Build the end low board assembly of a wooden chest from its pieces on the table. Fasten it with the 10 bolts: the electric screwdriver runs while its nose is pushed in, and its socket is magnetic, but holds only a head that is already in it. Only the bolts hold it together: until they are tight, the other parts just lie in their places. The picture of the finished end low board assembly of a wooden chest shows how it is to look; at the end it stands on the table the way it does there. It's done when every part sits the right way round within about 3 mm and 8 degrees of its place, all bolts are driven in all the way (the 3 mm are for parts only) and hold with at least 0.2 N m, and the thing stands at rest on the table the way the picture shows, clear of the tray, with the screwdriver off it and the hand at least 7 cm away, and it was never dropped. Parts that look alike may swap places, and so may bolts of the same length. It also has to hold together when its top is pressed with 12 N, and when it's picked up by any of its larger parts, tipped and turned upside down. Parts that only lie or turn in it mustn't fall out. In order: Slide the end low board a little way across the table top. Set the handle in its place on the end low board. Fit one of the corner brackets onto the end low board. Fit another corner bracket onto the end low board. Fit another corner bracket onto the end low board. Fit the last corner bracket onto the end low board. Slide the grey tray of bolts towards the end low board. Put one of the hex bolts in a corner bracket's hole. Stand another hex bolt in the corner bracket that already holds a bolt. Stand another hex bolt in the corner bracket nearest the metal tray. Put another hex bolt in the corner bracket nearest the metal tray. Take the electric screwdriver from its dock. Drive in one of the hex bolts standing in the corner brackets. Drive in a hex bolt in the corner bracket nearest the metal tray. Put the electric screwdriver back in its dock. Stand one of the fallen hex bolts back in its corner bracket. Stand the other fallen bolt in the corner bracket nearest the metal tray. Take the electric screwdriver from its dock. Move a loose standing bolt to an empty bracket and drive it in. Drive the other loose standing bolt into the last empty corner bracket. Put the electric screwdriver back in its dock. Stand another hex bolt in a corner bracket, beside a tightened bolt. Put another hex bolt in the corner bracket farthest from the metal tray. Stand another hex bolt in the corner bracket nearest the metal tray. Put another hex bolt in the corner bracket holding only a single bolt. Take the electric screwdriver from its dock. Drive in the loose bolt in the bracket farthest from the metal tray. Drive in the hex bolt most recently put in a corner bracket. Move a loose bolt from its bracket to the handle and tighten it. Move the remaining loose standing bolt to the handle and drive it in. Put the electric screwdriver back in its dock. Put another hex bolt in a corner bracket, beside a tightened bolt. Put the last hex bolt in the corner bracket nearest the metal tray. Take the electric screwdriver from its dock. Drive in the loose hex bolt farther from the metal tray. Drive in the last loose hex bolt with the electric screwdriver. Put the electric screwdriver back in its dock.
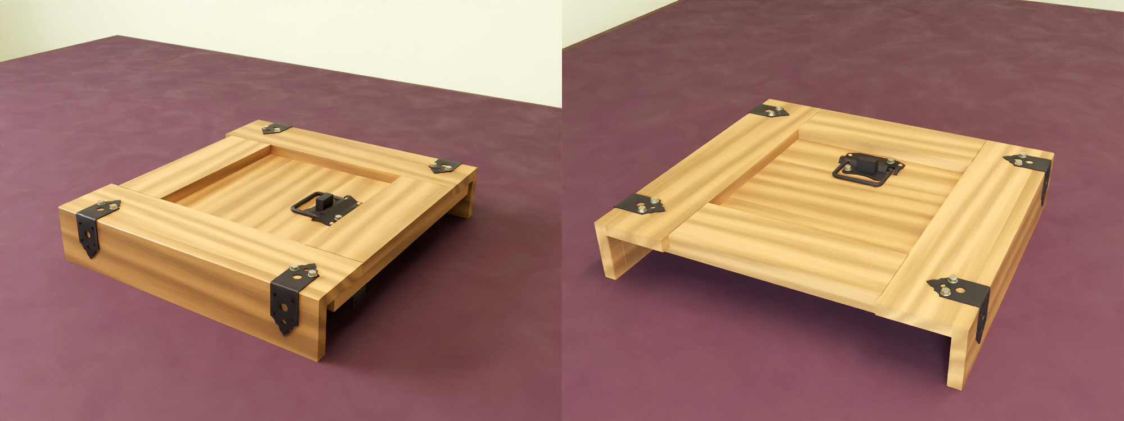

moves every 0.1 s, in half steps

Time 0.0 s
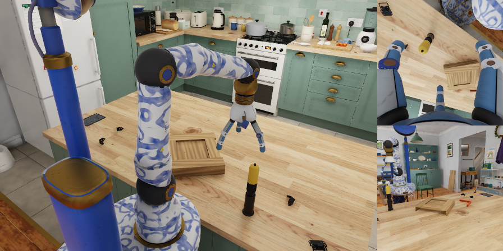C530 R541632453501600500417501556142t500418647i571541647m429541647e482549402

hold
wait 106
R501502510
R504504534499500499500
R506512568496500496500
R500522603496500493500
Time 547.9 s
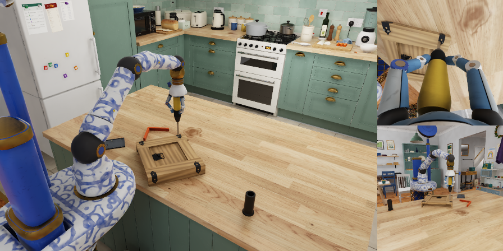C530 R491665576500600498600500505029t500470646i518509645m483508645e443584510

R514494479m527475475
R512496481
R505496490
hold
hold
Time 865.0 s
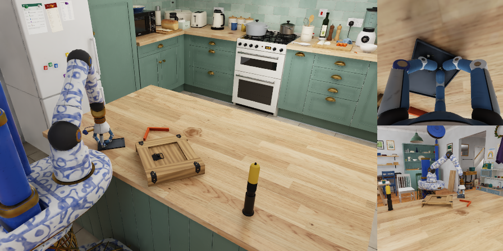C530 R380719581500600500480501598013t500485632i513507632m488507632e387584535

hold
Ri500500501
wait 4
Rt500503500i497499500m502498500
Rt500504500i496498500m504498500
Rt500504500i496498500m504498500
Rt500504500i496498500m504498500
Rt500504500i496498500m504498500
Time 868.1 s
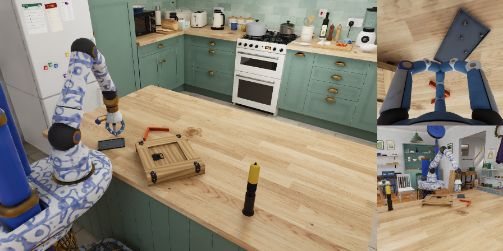C530 R404699573501600500476500597001t500492632i507504632m493504632e399569520

R596502474500496500500
R596500471499496499500
R597498470499494499500
R600498470
R599498471500496500500
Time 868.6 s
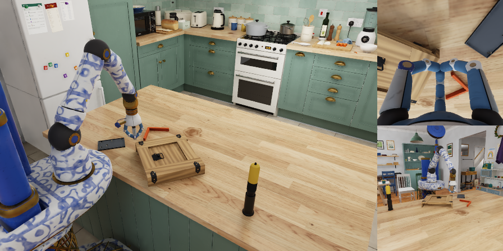C530 R430699566501600500472500596001t500492632i507504632m492504632e413569515

R597500473500494500500
R594502472
R596502471499496499500
R596500471499494499500
R595502470
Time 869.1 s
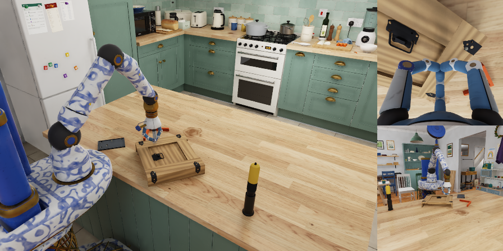C530 R453699559500600499467501594001t500492632i507504632m492504632e427572510

R587506471501496499500
R572518477501496499500
R552526485i497499499
R527530494
R509528497
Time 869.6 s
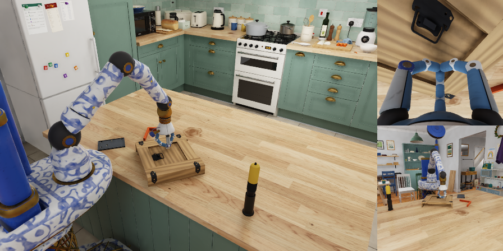C530 R470705554501600500465500594001t500492632i507504632m492504632e437579507

R500524500
R497518500
R499512501
R499508501
R500504500500498500500
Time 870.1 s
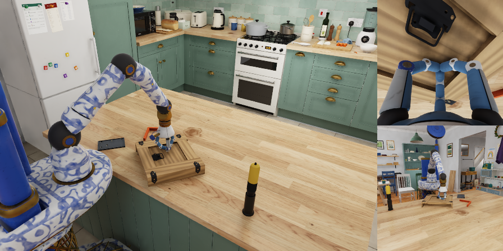C530 R470709554501600500465501594000t500492632i507504632m492504632e438581509

R500500500
hold
hold
hold
Rt500502498i498499499m502498498
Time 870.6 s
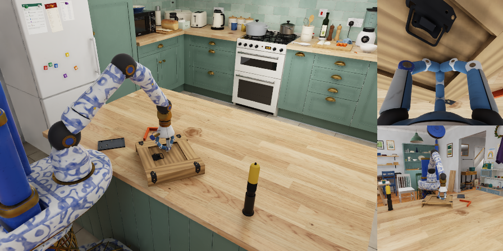C530 R470709554501600500464501593000t500492632i507504632m492504632e438581509

Rt500501499i499500499m501499499
Rt500499500i501500500m499500500
Ri501501500m499501500
Rt500498500i502501500m498501500
Rt500497500i503501500m498502500
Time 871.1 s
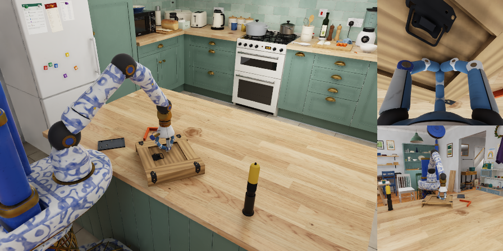C530 R470709554501600500464501593003t500491632i508505632m491505632e438581509

Rt500495500i504502500m496503500
hold
Ri503502501
Rt500498501m499501501
hold
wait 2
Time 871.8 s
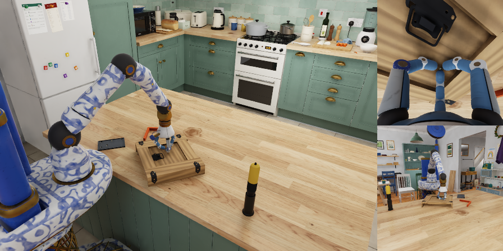C530 R470709554501600500464501593013t500485633i513507632m487507633e438581509

R500494500
R500488500
R501484501500498500500
R500484503500496500500
R500488503500486500500
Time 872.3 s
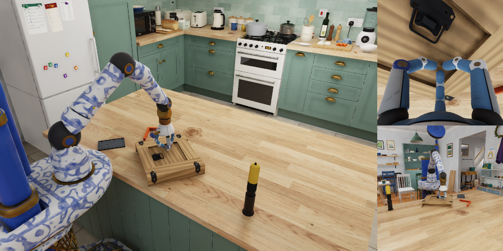C530 R469706554501600500462501592014t500485633i513507632m487508633e437580508

R500492503500476500500
R498494504500466500500
R497494506500460500500
R497492508500454500500
R498490510500448500500
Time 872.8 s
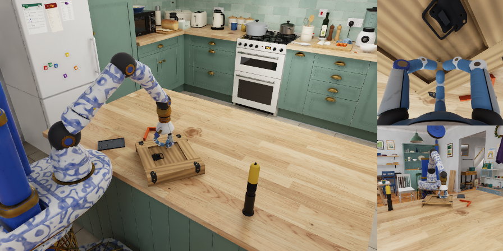C530 R468704555501600500431501573014t500485633i513507632m487508633e439579506

R498490510500446500500
R497490508500446500500
R497492508500450500500
R498492507500454500500
R498494507500460500500
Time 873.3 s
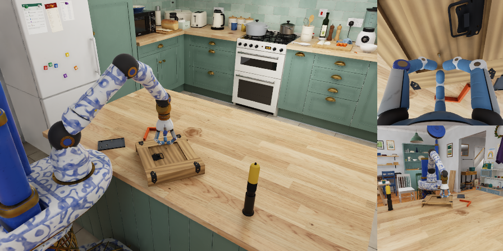C530 R467702555501600500406501534014t500485633i513507632m487508633e441580503

R497494506500466500500
R497494506500474500500
R498494504500482500500
R499498501500490500500
hold
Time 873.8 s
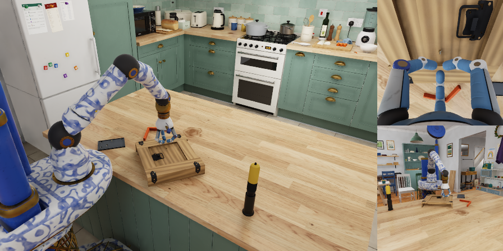C530 R466701556501600500401501516014t500485633i513507632m487508633e442580502

hold
hold
R500498500
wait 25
R500500500501500501500
R502504496508500503500
R503508492517502506500
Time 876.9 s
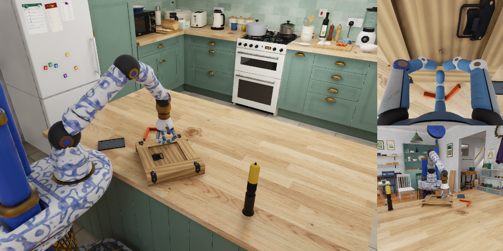C530 R466701556500600504401499516014t500485633i513507632m487508633e443580501

R505512485524506508500
R506516483531506510500m499500500
R505516482531506510500
R505512482528506510500
R503510489521504508500
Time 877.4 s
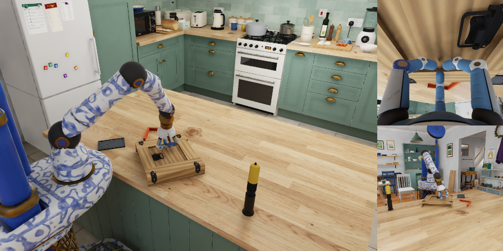C530 R467704553493596528403487520014t500485633i513507632m486508633e451582485

R503510492515502505500
R502510496
R500510497
R499508499
hold
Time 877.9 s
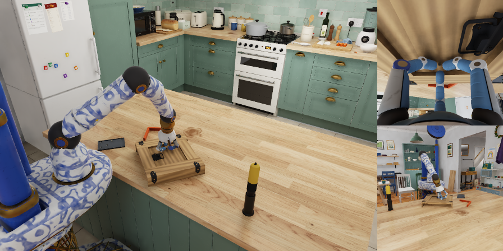C530 R467706552491594533403484519014t500485633i513507632m486508633e455585480

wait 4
R500500500
R499502501
R500504500
R500504500
R500504500
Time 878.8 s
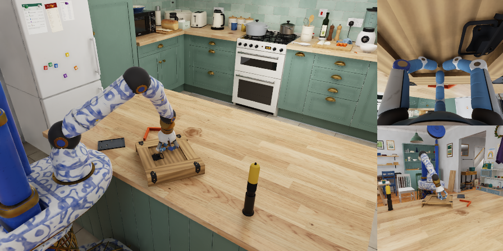C530 R467707552491594533403484519014t500485633i513507632m486508633e455585481

R500504500
R500500500
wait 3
Rt500499500
hold
hold
Rt500502500i498499500m502499500
R500502500t500505500i496498500m505497500
R500504500
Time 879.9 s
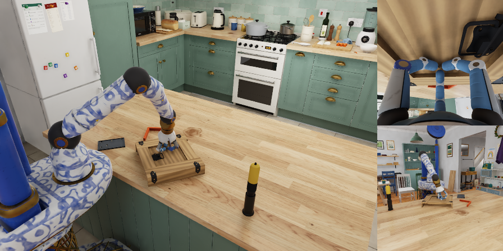C530 R467707552491594533403484519009t500488632i510506632m489506633e455585481

Rt500504500i496498500m505497499
Rt500504501i496497501m505497500
Rt500504501m505498500
Rt500502500i496497500m501500500
Rt500501498i498498497m503499497
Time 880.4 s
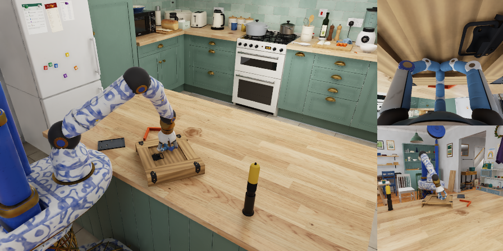C530 R467707552491594533403484519001t500491633i507504634m493504633e455585481

Rt500502497i495497495m505497496
Rm505497496
Ri496498497m504497498
Rt500503498i496497496
hold
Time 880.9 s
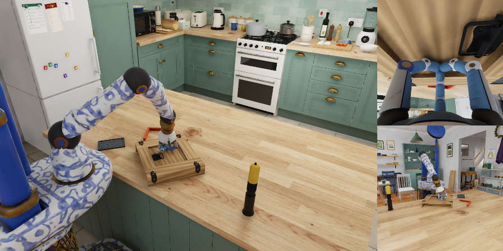C530 R467708552491594533403484519000t500491632i507504633m493504632e455585481

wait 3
Ri495497496
hold
Rm503497499
R500500500
R500494500
R500486503
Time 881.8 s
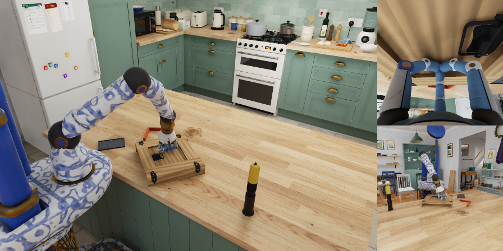C530 R467707552491594533403484519000t500491632i507504633m493503632e455585481

R498480504497500500500m503498498
R497482506493500498500
R495490510485496495500
R497494514473494492500
R495498518468494489500
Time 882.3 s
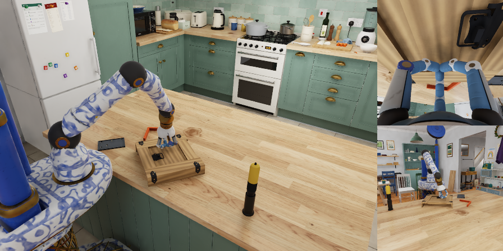C530 R466704553493597525403488519000t500491632i506504632m493503633e450581489

R495498518468494489500i496497497
R495498515472494490500m504498497
R495500513479496492500
R495502513487498495500
R495504513
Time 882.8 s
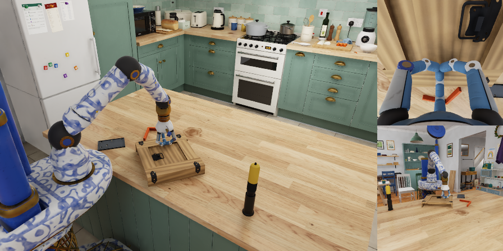C530 R465704556500600501401500516000t500491632i506504632m493503633e443582503

R497504511
R498504510
R497502508
hold
Ri497498497
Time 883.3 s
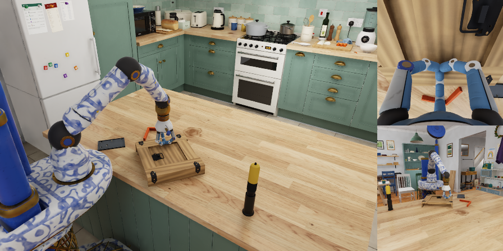C530 R465705559500600500401500516000t500491632i506504632m493503633e443583505

R501496499
R503490497
R506486500
R515482516499498499500
R527480535494492497500
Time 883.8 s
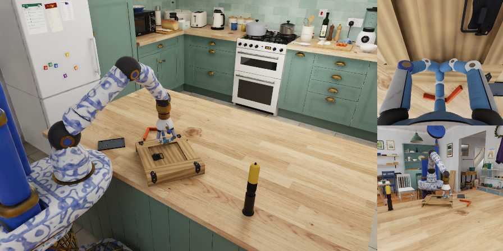C530 R466703559501600500401501516000t500491632i506504632m493503633e443583505

R539486559488480492500
R548494575483472491500
R547498580482470489500
R544500571483472491500
R536500557486476491500
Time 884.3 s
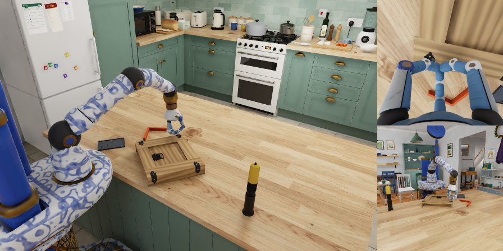C530 R477700574508599489400507495000t500491632i506504632m493503633e443600520

R527502541490484493500
R513500520
R503500506500498497500m504498497
hold
R500500500i497498498
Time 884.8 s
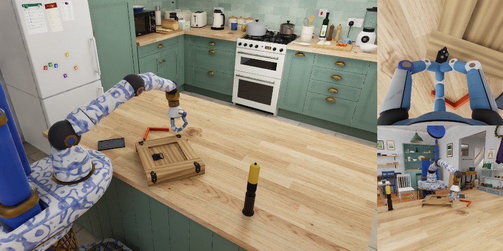C530 R482701581513598484402510485000t500491632i506504632m493503633e442607526

hold
hold
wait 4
Rm504498496
hold
hold
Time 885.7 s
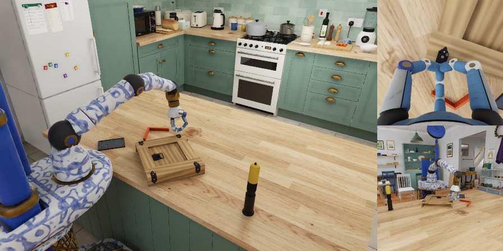C530 R482701581513598484402511485000t500491632i506504632m493503632e442607526

hold
R501500499
R506502492
R509504486
R512504483
R512504483
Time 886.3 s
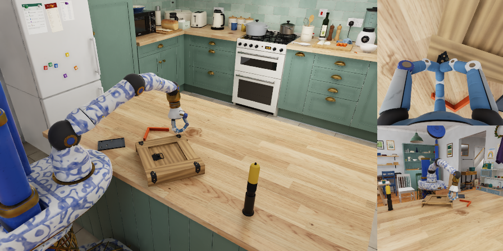C530 R484701579513598484402511485000t500491632i506504632m493503632e443606524

R510504485
R509506486
R507508490
R504508496
hold
